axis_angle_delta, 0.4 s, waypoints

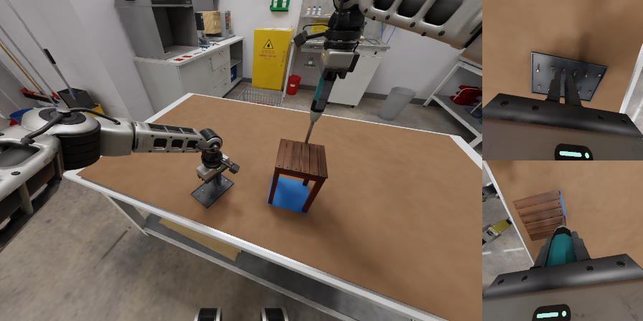R 546 -214 344, -1 -1 -100, 96 -28 -1, 34. L 504 94 31, 0 0 -100, -75 66 0, 9. Base. Head 0 44. Camera 122 0 531, 72 0 -70, 0 -100 0

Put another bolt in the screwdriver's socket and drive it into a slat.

right position: 0.0 0.0 -0.3; rotation: 0.47 0.79 0.39 0.1; gripper: 0.1
left position: 0.1 0.0 -1.7; rotation: -0.01 0.00 -1.00 1.0; gripper: 1.0
base: 0.0 0.0 0.0
